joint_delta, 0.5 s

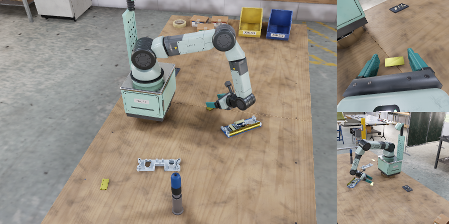R joints -11 71 -11 95 41 79 -1, 312 97 55, -73 48 -48, 53 85 3, 79. Camera 523 -1309 1183, -24 72 -65, 96 27 -5

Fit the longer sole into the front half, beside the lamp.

R503530502476502505513500
